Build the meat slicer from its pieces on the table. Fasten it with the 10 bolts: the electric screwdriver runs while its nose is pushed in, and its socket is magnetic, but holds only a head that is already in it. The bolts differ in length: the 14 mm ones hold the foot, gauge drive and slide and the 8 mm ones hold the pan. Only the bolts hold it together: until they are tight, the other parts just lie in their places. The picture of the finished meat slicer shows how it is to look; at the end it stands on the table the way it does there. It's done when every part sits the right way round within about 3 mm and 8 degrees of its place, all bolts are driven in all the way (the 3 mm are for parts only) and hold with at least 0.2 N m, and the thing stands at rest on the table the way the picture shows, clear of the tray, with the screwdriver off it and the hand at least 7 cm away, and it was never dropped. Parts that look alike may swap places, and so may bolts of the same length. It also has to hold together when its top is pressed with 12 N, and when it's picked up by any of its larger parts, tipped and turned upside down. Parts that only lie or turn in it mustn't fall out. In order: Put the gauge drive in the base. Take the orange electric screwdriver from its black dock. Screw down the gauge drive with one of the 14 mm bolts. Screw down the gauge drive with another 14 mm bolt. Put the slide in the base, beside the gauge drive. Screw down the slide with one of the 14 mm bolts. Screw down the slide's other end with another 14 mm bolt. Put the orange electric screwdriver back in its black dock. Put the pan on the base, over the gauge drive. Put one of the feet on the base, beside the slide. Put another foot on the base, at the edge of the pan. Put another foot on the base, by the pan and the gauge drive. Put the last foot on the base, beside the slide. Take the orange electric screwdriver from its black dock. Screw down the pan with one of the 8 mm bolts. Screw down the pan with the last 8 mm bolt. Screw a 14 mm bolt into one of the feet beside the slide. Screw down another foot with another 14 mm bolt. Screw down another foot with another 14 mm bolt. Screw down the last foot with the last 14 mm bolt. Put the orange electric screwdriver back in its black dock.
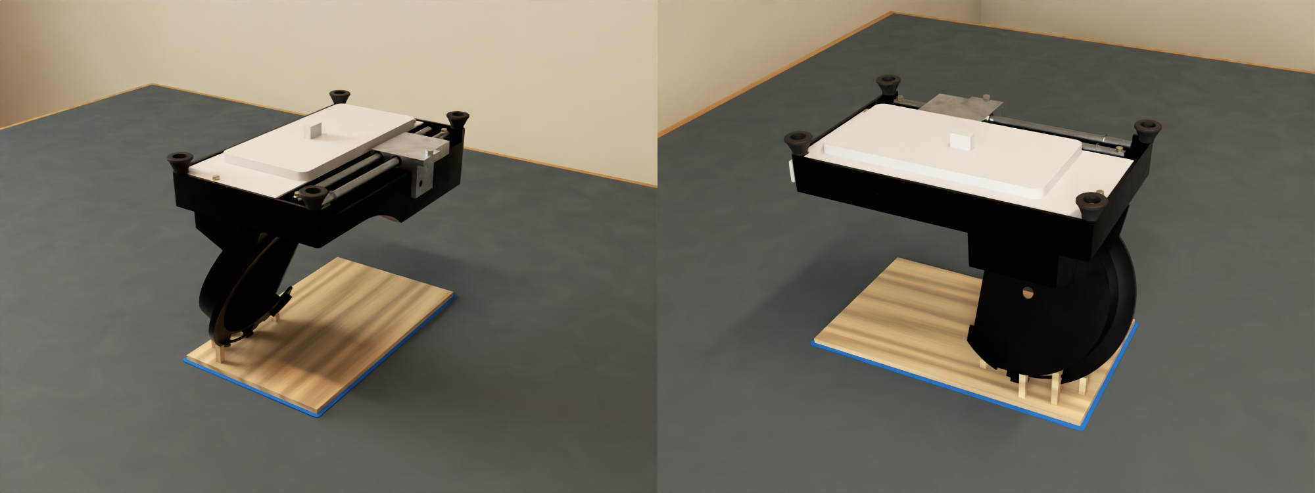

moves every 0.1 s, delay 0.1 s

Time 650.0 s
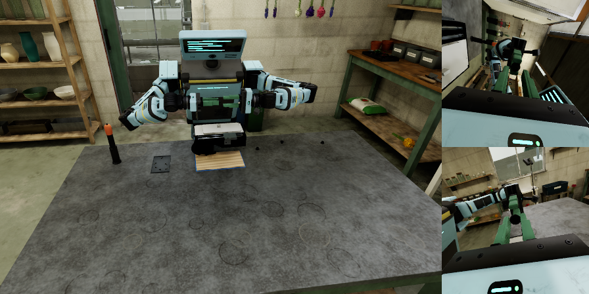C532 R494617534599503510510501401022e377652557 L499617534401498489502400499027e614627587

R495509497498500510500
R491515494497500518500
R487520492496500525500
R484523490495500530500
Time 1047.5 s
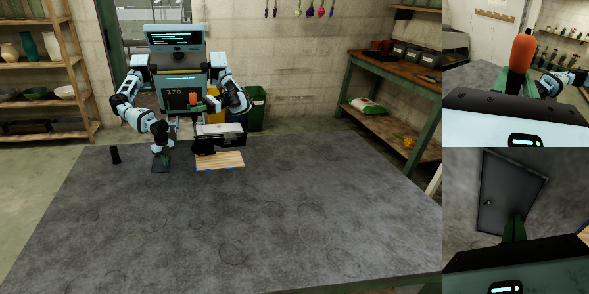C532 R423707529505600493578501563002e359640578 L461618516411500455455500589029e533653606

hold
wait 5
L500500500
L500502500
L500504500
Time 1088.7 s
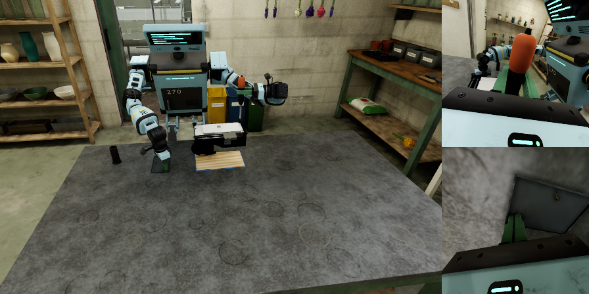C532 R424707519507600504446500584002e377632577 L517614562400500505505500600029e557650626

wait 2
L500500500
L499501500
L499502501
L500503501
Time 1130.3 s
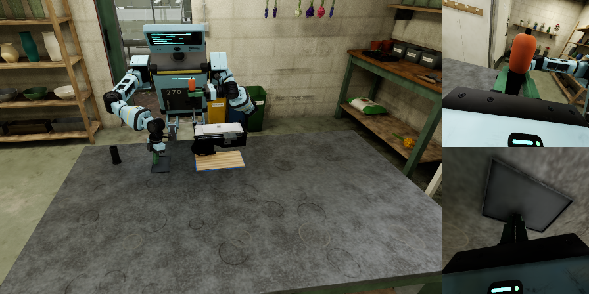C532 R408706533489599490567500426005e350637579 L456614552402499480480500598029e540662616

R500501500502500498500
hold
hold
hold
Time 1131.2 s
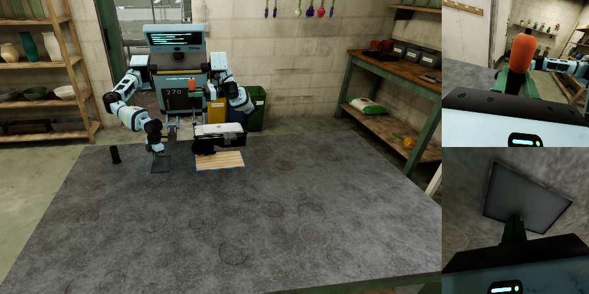C532 R408707533493600494567500426002e350638579 L456614552402499480480500598029e540662616

hold
hold
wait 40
L500500501
L500502501
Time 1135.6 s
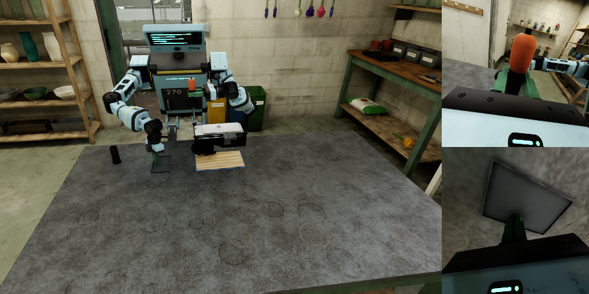C532 R408707533493600494567500426002e350638579 L456614552402499480480500598029e540662616

L500503500
L501503500
L501503500
L500504500
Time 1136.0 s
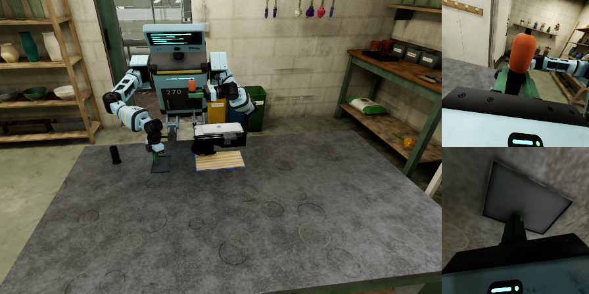C532 R408707533493600494567500426002e350638579 L456616552402499480480500598029e540663617

L500504500
L500504500
L500503500
L500503500
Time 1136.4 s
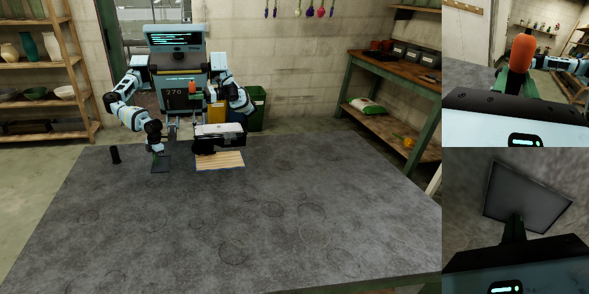C532 R408707533493600494567500426002e350638579 L456618552402499480480500598029e540664617

hold
L500499500
hold
hold
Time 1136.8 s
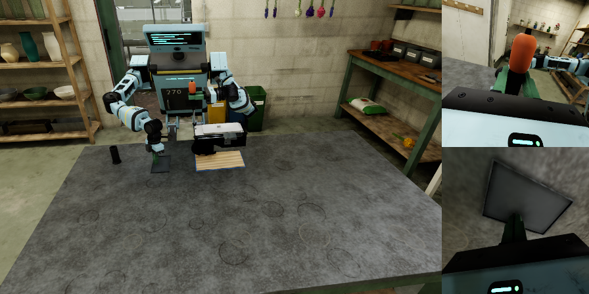C532 R408707533493600494567500426002e350638579 L456618552402499480480500598029e540664618

hold
hold
hold
hold
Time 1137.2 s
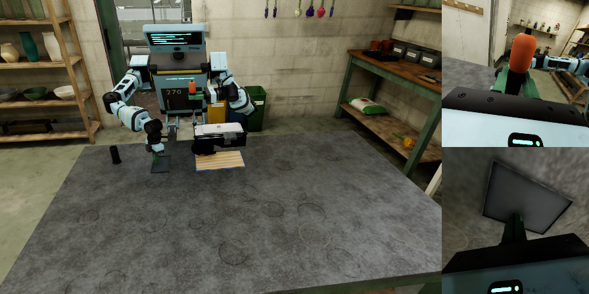C532 R408707533493600494567500426002e350638579 L456618552402499480480500598029e540664618

hold
L499500500
L498501500
hold
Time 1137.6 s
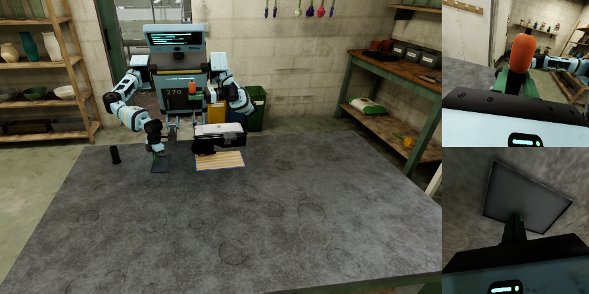C532 R408707533493600494567500426002e350638579 L456618552402499480480500598029e540664618

L500501499
L501501499
hold
L501500500
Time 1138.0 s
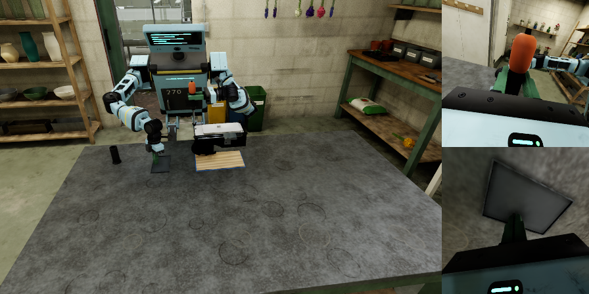C532 R408707533493600494567500426002e350638579 L456618552402499480480500598029e540665618

L501500501
hold
L500500501
hold
L499500501
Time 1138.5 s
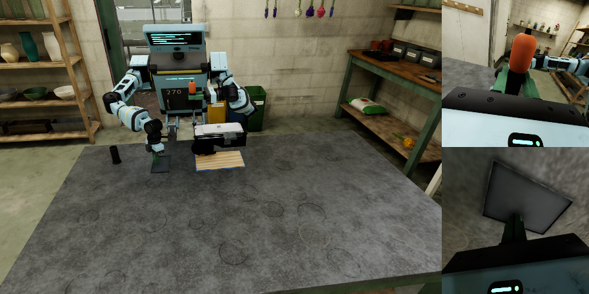C532 R408707533493600494567500426002e350638579 L456618552402499480480501598029e540665618

L499500500
L499500499
hold
L501500500
hold
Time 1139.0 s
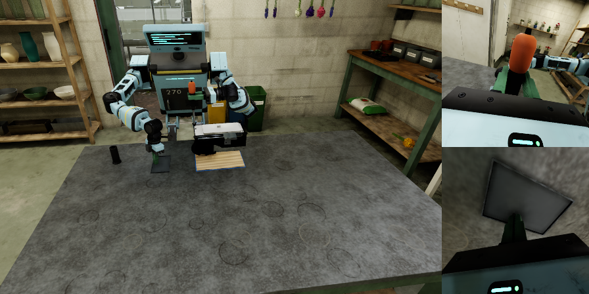C532 R408707533493600494567500426002e350638579 L456618552402500480480500598029e540664618

hold
L500500500
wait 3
L500501500
L500502500
L500504500
hold
hold
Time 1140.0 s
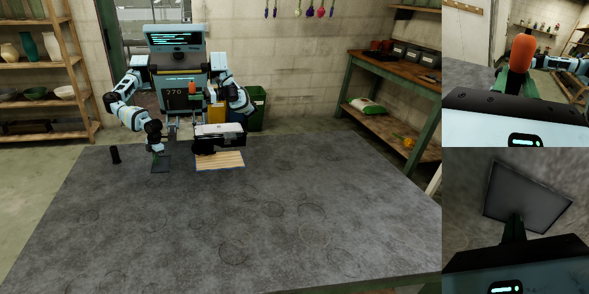C532 R408707533493600494567500426002e350638579 L456618552402499480480500598029e540665618

L500503499
L500504499
hold
L500504500
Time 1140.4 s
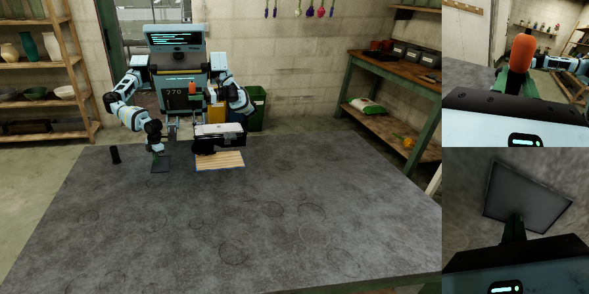C532 R408707533493600494567500426002e350638579 L456619552402499480480500598029e540665618

hold
hold
L500504499
L500505499
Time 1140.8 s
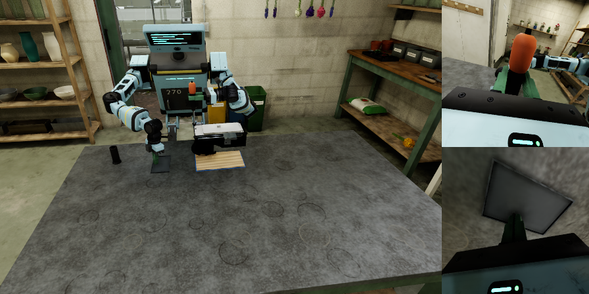C532 R408707533493600494567500426002e350638579 L456619553402499480480501598029e540665618

hold
hold
hold
hold
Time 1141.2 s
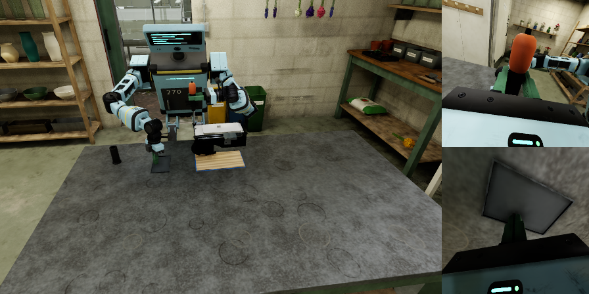C532 R408707533493600494567500426002e350638579 L456619552402499480480500598029e540665618

hold
L500505500
hold
hold
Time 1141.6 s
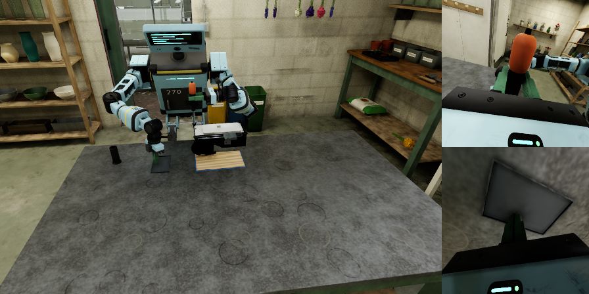C532 R408707533493600494567500426002e350638579 L456619552402499480480501598029e540666618

hold
hold
hold
L499505499
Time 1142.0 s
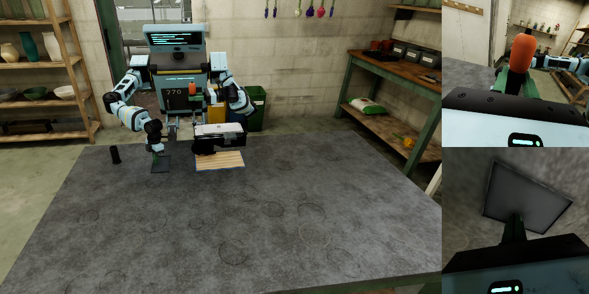C532 R408707533493600494567500426002e350638579 L456619553402499480480501598029e540666618

hold
hold
hold
hold
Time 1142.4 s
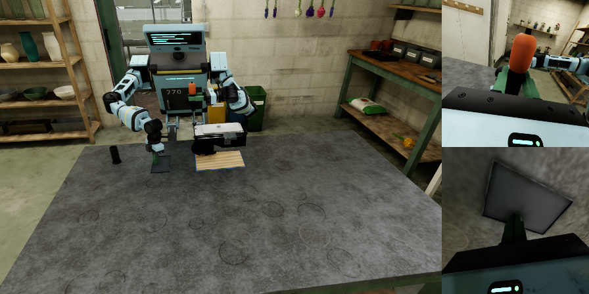C532 R408706533493600494567500426002e350638579 L456620552402499480480501598029e540666618

hold
hold
L500505500
hold
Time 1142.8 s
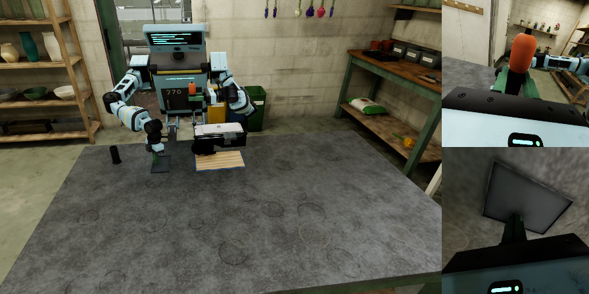C532 R408706533493600494567500426002e350638579 L456620552402499480480500598029e540666618

L500504499
hold
hold
L500505500
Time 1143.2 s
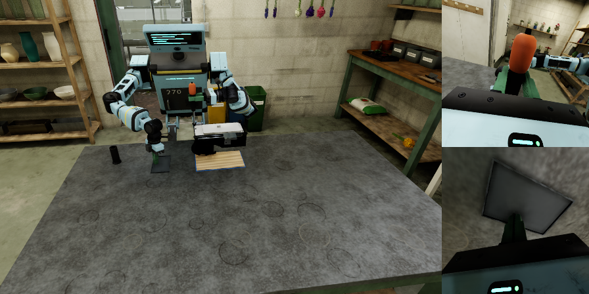C532 R408706533493600494567500426002e350638579 L456620552402499480480500598029e540666619

hold
hold
hold
hold
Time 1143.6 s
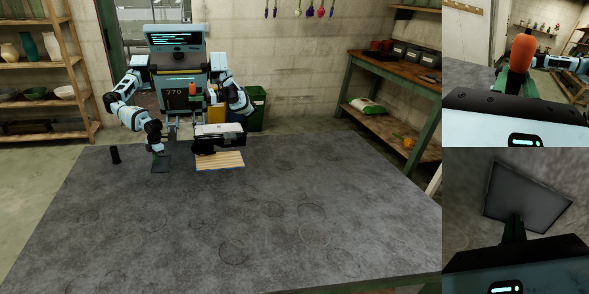C532 R408706533493600494567500426002e350638579 L456620553402499480480501598029e540666619

hold
hold
hold
hold
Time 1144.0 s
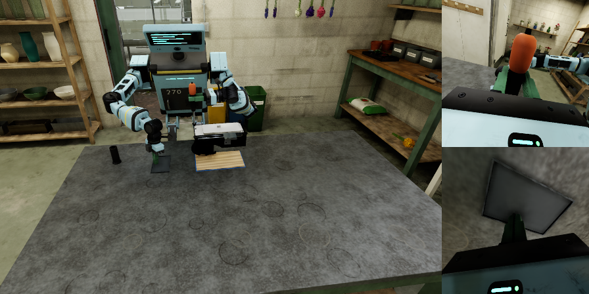C532 R408706533493600494567500426002e350638579 L456620553402499480480501598029e540666619

L500505499
hold
hold
hold
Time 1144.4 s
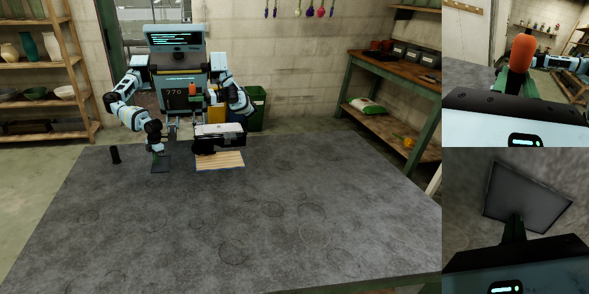C532 R408706533493600494567500426002e350638579 L456620553402499480480501598029e540666619

hold
hold
hold
hold
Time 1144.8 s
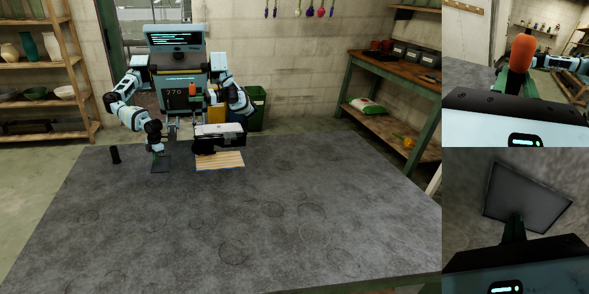C532 R408706533493600494567500426002e350638579 L456620552402499479479500598029e540666619

hold
hold
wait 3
Le506496502
hold
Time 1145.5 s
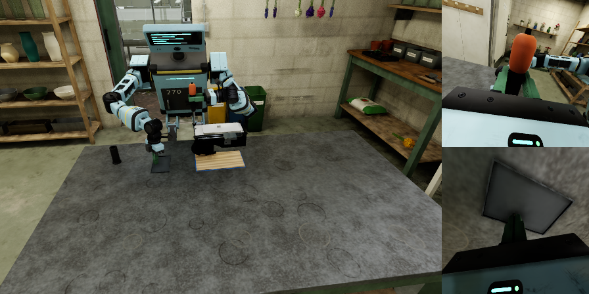C532 R408706533493600494567500426002e350638579 L456620552402499480480500598029e540665619

hold
hold
hold
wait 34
R500498500
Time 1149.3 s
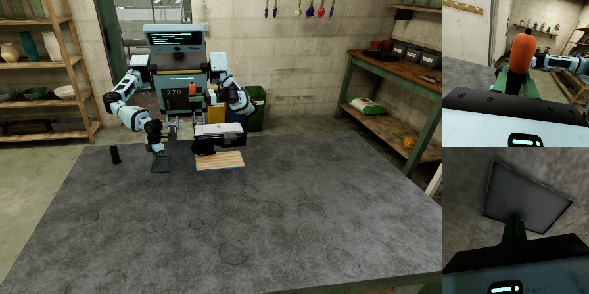C532 R408706533493600494567500426002e350638579 L456620552402499480480501598029e541665619

R500495500 L500503499
R501490500500501498500 L500501499
R503486501500503494500 L500499500
R507483502500507488500 L500496500500500500500
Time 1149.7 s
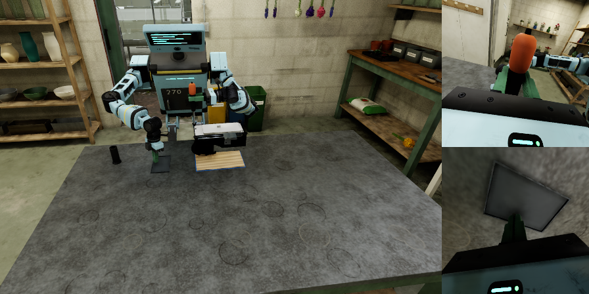C532 R409703533496600494566498425002e349637579 L456620552402499480480500598029e541665619

R511480502501510482500 L501493500
R514477502502512477500 L500488500
R516474501503513473500 L498484499
R517474501504513471500 L492485495
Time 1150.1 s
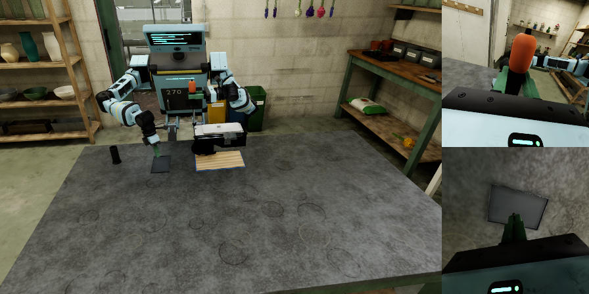C532 R414694534524597494551482416002e340637582 L456616552402499480480500598029e541663618

R517475501506514471500 L484487490
R516474501508513471500 L474493484
R515472502509511471500 L467497479
R515472503511510471500 L461500476
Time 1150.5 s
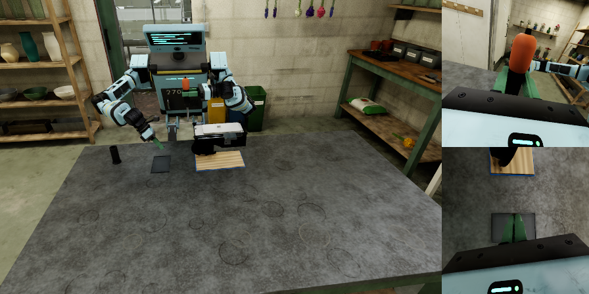C532 R421682534562578494522475406002e330642588 L447612547402499480480500598029e536659611

R515471503512510471500 L459501475
R514471502512508472500 L462501478
R513472502513506473500 L469500482
R512474502512505477500 L478500487500499500500
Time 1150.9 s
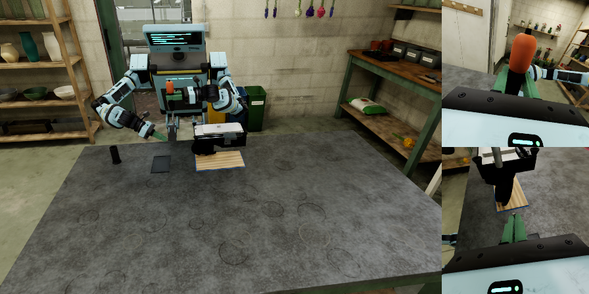C532 R427669535589546494500487401002e326651593 L430612537402499480480500598029e522656602

R509477501509503482500 L487501492
R506480501505502488500 L494500497
R503485501503501494500
R501490501
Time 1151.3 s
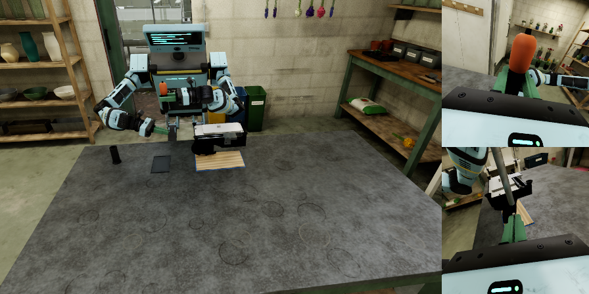C532 R431659536597525494494500400002e327657596 L425613534402499479479500598029e516654599

R501494500
hold
R500500501
Re498497500
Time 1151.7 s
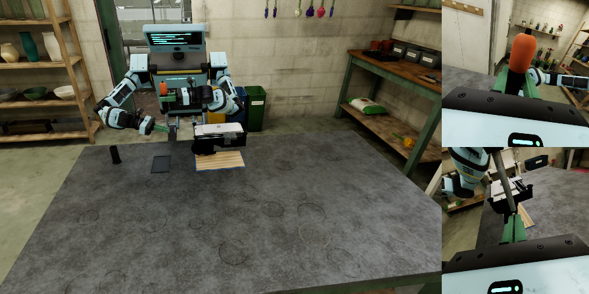C532 R431657536597524494494501400002e327656596 L425613534402499479479500598029e516654599

R500500500
hold
R500500500
hold
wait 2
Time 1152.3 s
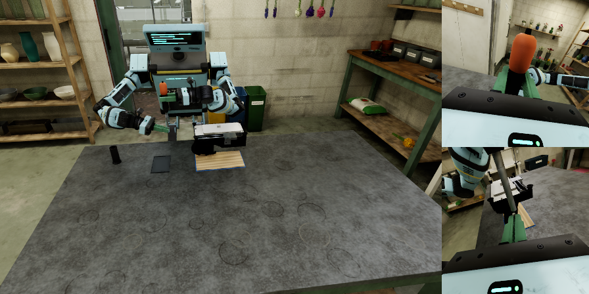C532 R431657536597524494494501400002e327656595 L425613534402499479479500598029e516654599

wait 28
R500498500499500499500
R499495499
R499494499500500499500
R499495499500500499500
R500496499
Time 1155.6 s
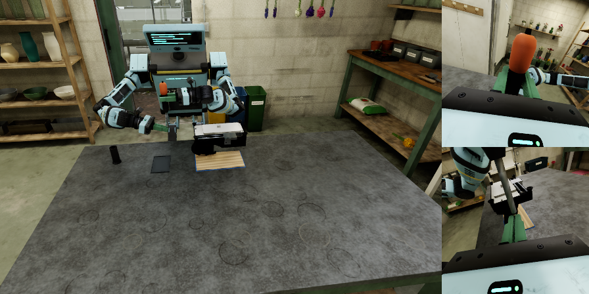C532 R431655535597523494494500400002e327656595 L425613534402499479479500598029e516654599

R501497499
hold
R500498500
hold
